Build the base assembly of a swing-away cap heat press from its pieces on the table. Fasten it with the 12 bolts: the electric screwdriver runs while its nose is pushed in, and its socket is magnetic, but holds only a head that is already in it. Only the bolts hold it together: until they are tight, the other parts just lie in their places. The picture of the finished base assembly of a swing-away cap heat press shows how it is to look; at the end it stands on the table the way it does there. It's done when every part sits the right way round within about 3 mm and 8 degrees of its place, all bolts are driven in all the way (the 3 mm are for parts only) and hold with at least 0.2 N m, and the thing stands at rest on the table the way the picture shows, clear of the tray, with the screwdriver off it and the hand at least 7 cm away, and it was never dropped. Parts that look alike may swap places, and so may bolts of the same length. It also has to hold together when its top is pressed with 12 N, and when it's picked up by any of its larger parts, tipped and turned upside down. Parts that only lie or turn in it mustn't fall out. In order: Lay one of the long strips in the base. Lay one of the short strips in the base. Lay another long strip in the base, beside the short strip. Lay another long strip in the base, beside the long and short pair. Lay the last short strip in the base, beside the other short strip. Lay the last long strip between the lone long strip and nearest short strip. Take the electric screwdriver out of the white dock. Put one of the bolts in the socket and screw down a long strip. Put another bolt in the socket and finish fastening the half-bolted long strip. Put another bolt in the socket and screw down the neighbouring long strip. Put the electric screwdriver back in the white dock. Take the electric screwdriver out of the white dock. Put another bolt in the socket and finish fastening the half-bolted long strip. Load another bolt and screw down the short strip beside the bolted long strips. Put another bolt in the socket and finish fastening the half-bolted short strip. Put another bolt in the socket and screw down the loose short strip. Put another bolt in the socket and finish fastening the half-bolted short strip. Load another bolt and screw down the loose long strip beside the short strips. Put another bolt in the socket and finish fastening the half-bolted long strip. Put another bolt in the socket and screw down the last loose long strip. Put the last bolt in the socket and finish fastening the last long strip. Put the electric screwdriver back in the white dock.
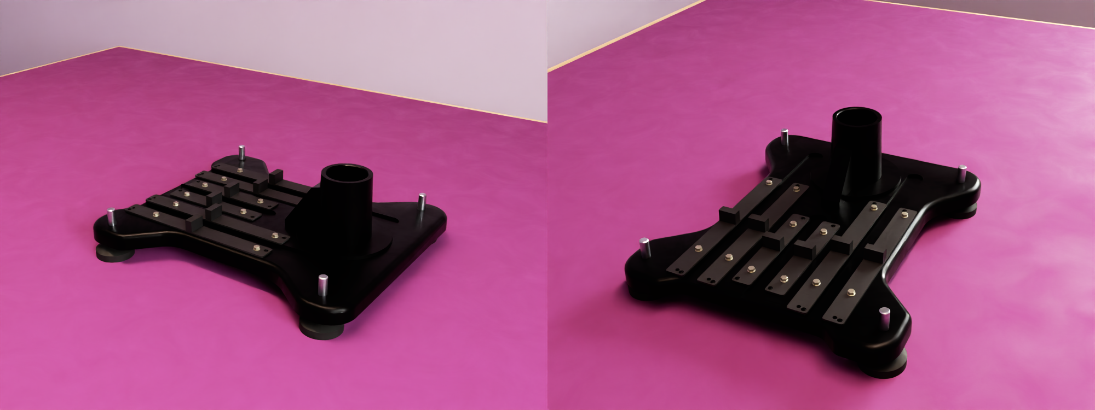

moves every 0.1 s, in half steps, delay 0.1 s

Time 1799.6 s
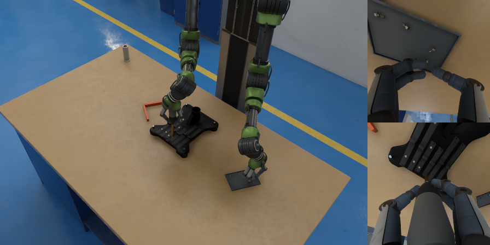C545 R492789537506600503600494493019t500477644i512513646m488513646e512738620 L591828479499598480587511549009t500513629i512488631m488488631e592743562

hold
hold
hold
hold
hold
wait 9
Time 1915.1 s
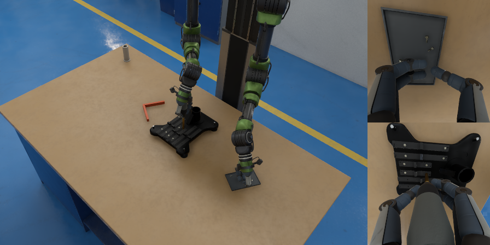C545 R505791553501600507556493583019t500477644i512513646m488513647e515744649 L577828474502600492528491404007t500512629i512489631m488489631e594744573

R502502502
R500504502
R500504502
R500504502
R500496502
hold
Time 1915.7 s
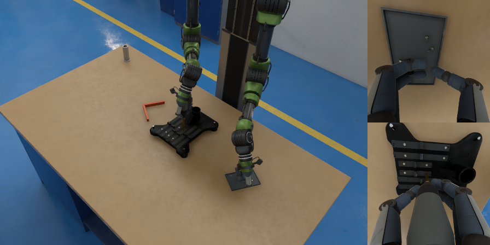C545 R505792553501600507556494583019t500477644i512513646m488513647e515744649 L577828474502600492528491404007t500512629i512489631m488489631e594744573

hold
hold
hold
hold
hold
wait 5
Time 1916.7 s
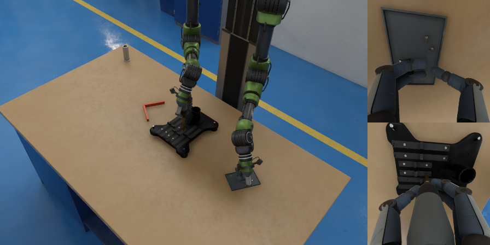C545 R505792553501600507556494583019t500477644i512513646m488513647e515744649 L577828474502600492528491404007t500512629i512489631m488489631e594744573

hold
hold
hold
hold
hold
hold
hold
hold
hold
hold
hold
hold
hold
hold
hold
hold
hold
hold
hold
hold
hold
hold
hold
hold
hold
hold
hold
hold
hold
hold
hold
hold
hold
hold
hold
hold
hold
hold
hold
hold
hold
hold
hold
hold
Rt500523491
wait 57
R502498502
R502500502
hold
R499502504
hold
hold
R502500502
hold
R502500500
hold
hold
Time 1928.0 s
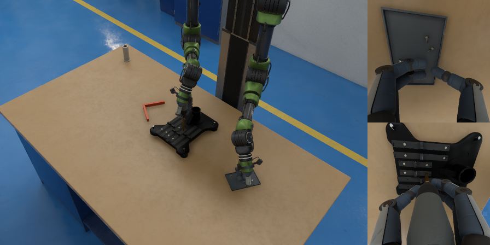C545 R506792553501600507556494583019t500477644i512513646m488513647e515744649 L577828474502600492528491404007t500512629i512489631m488489631e594744573

hold
R501496504
hold
R501498504
R499500504
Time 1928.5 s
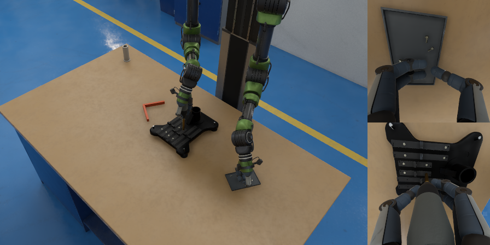C545 R506792553501600507556494583019t500477644i512513646m488513647e515744650 L577828474502600492528491404007t500512629i512489631m488489631e594744573

R497502504
R497502504
R498502502
hold
R500502500
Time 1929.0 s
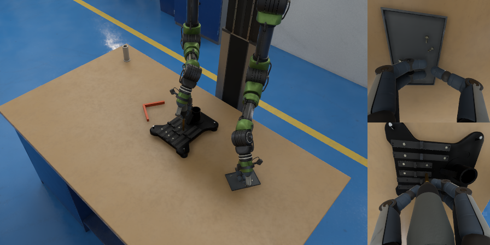C545 R505793553501600507556494583019t500477644i512513646m488513647e515744650 L577828474502600492528491404007t500512629i512489631m488489631e594744573

hold
R502500502
hold
hold
hold
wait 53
